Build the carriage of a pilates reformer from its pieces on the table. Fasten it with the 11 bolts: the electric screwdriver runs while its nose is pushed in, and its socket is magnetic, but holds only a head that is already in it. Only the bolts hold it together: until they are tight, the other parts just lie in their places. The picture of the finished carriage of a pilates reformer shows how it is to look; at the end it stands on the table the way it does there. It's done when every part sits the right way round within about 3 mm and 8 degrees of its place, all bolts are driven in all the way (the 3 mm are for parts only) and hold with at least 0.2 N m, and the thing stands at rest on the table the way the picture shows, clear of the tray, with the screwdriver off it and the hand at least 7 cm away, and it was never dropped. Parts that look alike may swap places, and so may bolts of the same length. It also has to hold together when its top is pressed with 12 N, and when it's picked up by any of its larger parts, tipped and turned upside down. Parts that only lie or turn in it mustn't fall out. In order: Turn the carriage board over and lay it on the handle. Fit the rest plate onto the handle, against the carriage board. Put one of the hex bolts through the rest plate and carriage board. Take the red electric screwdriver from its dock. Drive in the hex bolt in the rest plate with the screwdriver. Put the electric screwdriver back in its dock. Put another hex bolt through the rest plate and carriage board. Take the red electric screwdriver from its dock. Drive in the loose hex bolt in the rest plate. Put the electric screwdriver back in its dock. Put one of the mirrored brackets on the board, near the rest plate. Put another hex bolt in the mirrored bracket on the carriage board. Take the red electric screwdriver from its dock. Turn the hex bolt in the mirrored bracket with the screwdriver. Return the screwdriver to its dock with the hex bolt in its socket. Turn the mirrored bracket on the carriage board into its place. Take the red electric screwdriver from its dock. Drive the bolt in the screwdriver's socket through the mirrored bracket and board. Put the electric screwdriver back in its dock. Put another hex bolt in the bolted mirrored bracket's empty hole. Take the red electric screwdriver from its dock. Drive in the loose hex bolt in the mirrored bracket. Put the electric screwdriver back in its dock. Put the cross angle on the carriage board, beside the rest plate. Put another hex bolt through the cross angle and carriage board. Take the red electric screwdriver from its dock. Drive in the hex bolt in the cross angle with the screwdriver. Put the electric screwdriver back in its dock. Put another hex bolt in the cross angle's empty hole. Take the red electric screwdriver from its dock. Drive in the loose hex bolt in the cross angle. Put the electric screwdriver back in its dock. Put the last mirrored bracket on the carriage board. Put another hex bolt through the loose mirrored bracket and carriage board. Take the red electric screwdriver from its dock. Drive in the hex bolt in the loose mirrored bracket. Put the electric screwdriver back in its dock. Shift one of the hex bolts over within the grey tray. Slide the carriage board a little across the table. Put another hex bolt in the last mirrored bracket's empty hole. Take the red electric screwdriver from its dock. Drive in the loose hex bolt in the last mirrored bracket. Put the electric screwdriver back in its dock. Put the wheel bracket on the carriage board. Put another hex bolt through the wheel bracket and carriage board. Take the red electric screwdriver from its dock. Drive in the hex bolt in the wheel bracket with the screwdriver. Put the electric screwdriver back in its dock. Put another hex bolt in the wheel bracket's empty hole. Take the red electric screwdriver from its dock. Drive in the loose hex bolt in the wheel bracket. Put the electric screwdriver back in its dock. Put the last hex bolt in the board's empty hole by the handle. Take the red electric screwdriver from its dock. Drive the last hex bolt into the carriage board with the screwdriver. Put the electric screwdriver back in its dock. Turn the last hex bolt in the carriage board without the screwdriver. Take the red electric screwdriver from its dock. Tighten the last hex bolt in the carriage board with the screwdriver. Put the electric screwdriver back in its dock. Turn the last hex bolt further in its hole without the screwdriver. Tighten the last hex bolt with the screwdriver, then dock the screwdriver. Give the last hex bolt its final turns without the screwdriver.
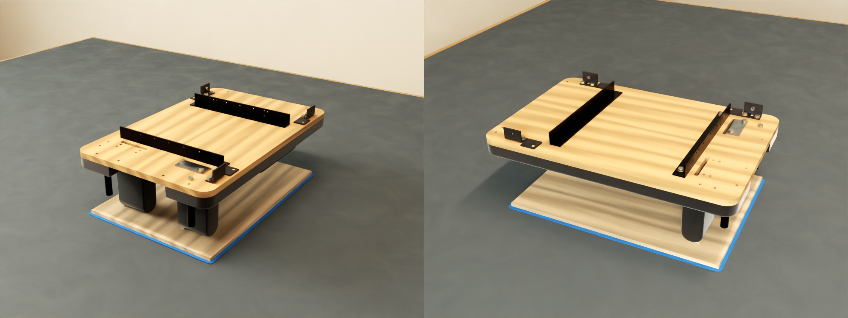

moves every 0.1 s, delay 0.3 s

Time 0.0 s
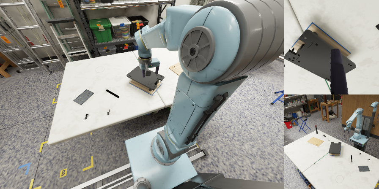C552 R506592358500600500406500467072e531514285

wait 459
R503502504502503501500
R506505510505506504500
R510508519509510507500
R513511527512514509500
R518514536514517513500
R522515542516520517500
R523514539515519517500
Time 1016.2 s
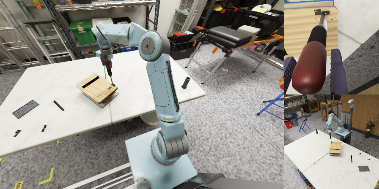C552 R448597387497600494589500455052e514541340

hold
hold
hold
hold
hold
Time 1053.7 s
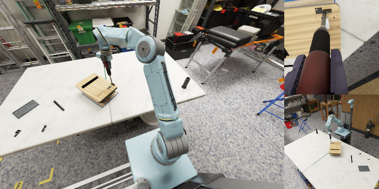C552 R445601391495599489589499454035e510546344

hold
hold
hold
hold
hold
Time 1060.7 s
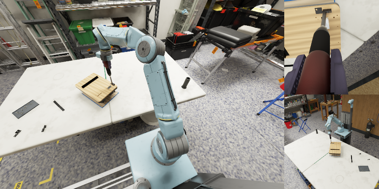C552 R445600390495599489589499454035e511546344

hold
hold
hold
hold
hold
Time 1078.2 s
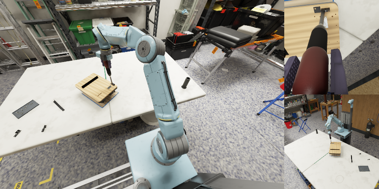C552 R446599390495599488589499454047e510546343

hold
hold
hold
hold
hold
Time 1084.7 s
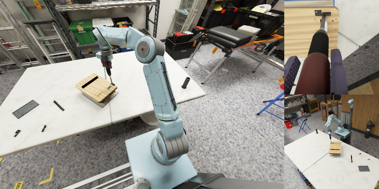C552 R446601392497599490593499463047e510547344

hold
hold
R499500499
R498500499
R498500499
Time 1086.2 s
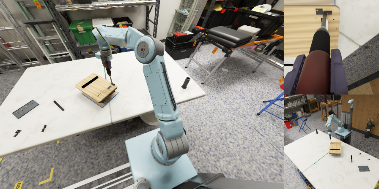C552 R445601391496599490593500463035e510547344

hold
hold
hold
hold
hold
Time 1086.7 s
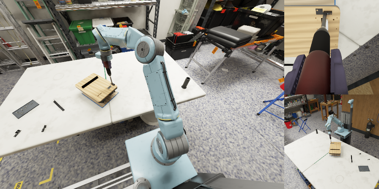C552 R445601391496599490593500463035e510547344

hold
hold
hold
hold
hold
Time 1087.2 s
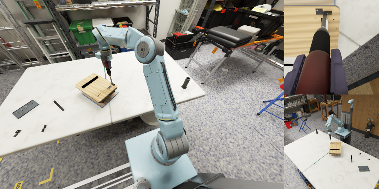C552 R445601391496599490593500463035e510547344

hold
hold
hold
hold
hold
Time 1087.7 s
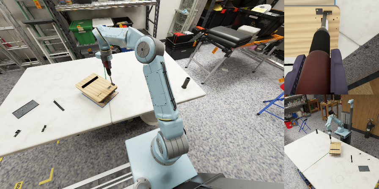C552 R445601391496599490593500463035e510547344

hold
hold
hold
hold
hold
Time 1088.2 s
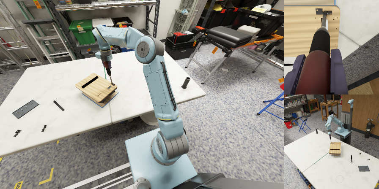C552 R445601391496599490593500463035e510547344

hold
hold
hold
hold
hold
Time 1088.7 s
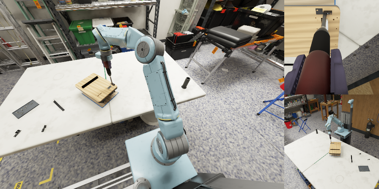C552 R445601391496599490593500463035e510547344

hold
hold
hold
hold
hold
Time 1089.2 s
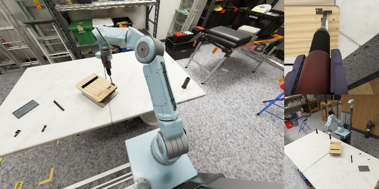C552 R445601391496599490593500463035e510547344

hold
hold
hold
hold
hold
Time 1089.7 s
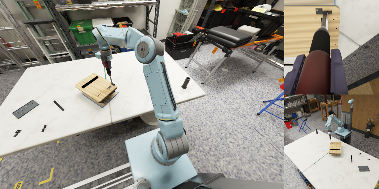C552 R445601391496599490593500463035e510547344

hold
hold
hold
hold
hold
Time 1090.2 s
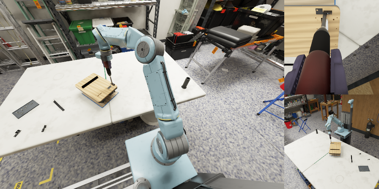C552 R445601391496599490593500463035e510547344

hold
hold
hold
hold
hold
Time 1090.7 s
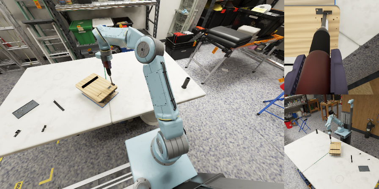C552 R445601391496599490593500463035e510547344

hold
R500502500500500498500
R500504500
R500505500
R500505500500500498500
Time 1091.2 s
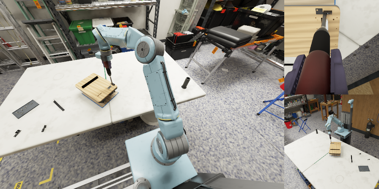C552 R445601391496599490593500463035e510547344

R499506500
R499507500500501497500
R499507500
R499508500
hold
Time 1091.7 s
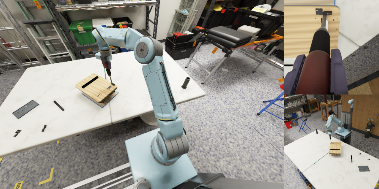C552 R445602391497599490593499464035e509547345

hold
hold
hold
R499508500
hold
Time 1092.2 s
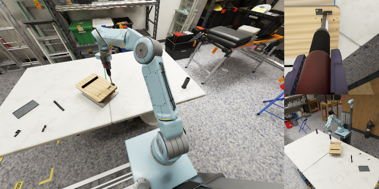C552 R444602391498599490593498463035e508548345

hold
hold
hold
hold
hold
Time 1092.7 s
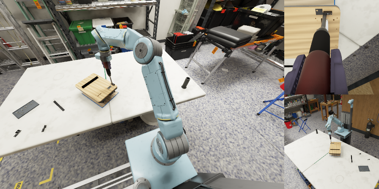C552 R444602391498599490593498463035e508548345

hold
hold
hold
R499510500499500497500
R498513500
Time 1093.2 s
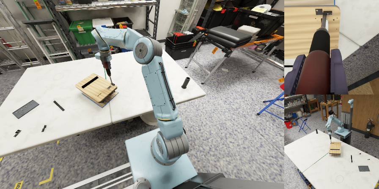C552 R444602391498599490593498463035e508548345

R498515499499500496500
R497518499
R498519499499499496500
hold
hold
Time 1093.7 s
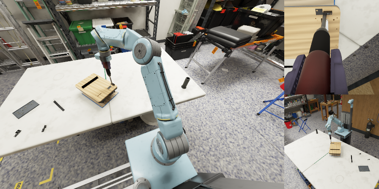C552 R444602392499599490593497462035e507548345

R498519499
hold
hold
hold
hold
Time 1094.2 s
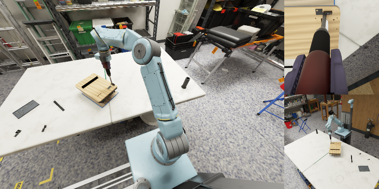C552 R444602392499599490593497463035e506549345

hold
R498519499498500496500
R497520500498500495500
R496520500498499494500
R495520500497499493500
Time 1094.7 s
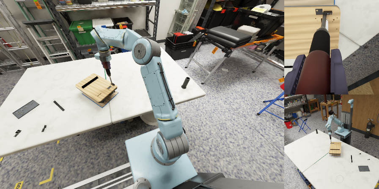C552 R444602392499599489593497463035e506549345

hold
hold
hold
R497520499498499494500
hold
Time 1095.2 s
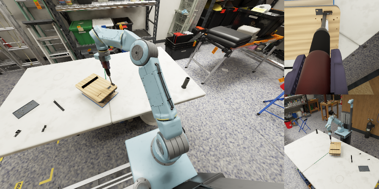C552 R443602392501599488592495462035e503550346

hold
hold
hold
hold
hold
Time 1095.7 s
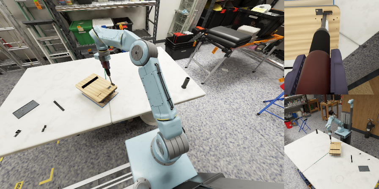C552 R442602392501599488592494462035e503550346

R497521499498499494500
R497521499498499493500
R496521500497499492500
hold
hold
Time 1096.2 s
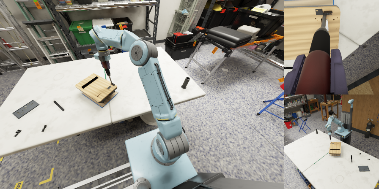C552 R442602392501599488592494462035e503551346

hold
R497521499498499492500
hold
hold
hold
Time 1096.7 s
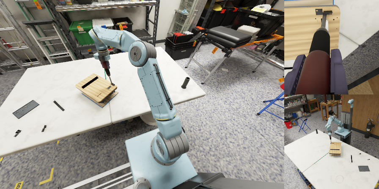C552 R442602393502599487592493462035e502552346

hold
hold
hold
hold
R498522499498499492500
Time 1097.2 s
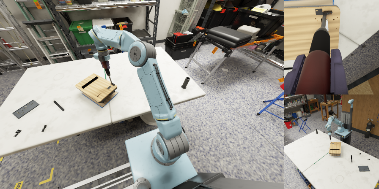C552 R442602393502599487592493462035e502552346

R497522498498499491500
R498522499497499491500
R498523499
hold
hold
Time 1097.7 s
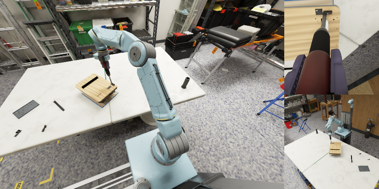C552 R442602393503599487592493462035e501552346

hold
R498522498
hold
hold
R498522498497499491500
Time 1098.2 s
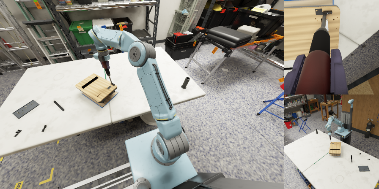C552 R442602393503599487592493462035e501552347

hold
hold
R498523499497499490500
R497522498497499489500
R497522498
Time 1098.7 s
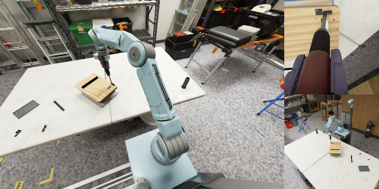C552 R442602393503599487592492462035e501552346

R498523498
R498523498497498490500
hold
hold
R499523498
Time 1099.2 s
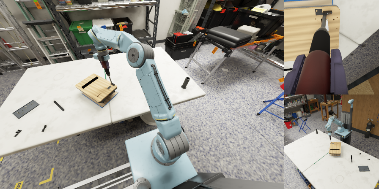C552 R441602393504599486592491462035e499553347

hold
hold
hold
R499523497497499491500
R497502502500500499500
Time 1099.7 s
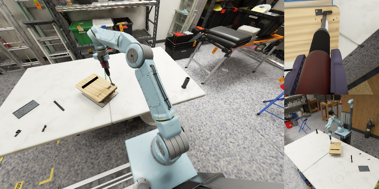C552 R441602393505599486592490462035e498554347

hold
R498503500
hold
hold
hold
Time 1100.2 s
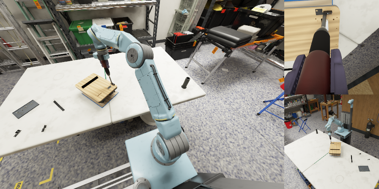C552 R441601393505599486592490462035e499553346

hold
hold
hold
hold
hold
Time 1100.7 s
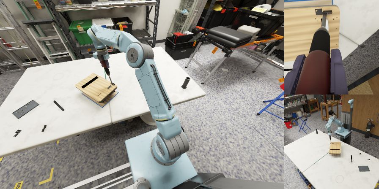C552 R441601393505599487592490462035e499553346

hold
hold
hold
hold
hold
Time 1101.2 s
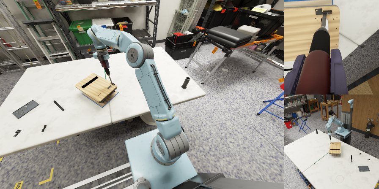C552 R441601393505599487592491463035e499553346

hold
hold
hold
hold
hold
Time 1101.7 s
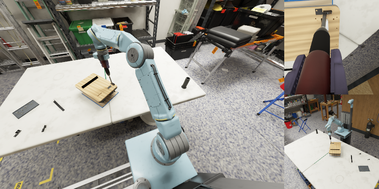C552 R441601393505599487592491462035e499553346

hold
hold
hold
hold
hold
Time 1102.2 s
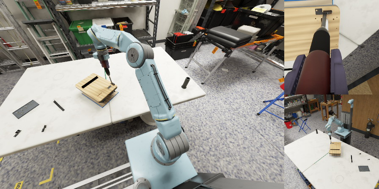C552 R441601393505599487592491463035e499553346

hold
hold
hold
hold
hold
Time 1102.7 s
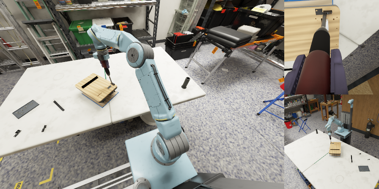C552 R441601393505599487592491463035e500553346

hold
hold
hold
hold
hold
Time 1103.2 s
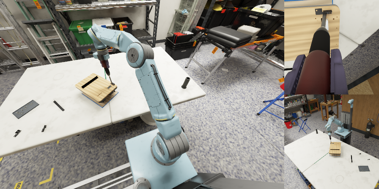C552 R441601393504599486592491462035e500553346

hold
hold
hold
hold
hold
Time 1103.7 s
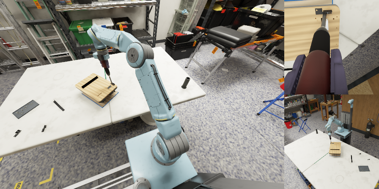C552 R441601393504599487592491462035e499553346

hold
hold
hold
hold
hold
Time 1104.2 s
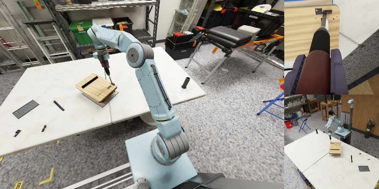C552 R441601393504599487592491462035e500553346

hold
hold
hold
hold
hold
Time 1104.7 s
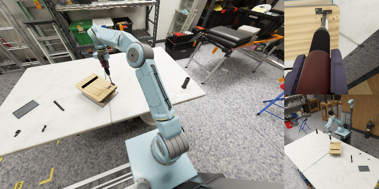C552 R441601393504599486592491463035e500553346

hold
hold
hold
hold
hold
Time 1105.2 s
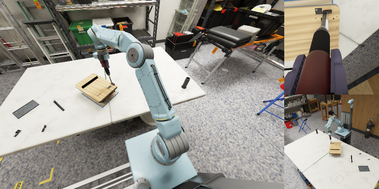C552 R441601393504599486592491462035e500553346

hold
hold
hold
hold
hold
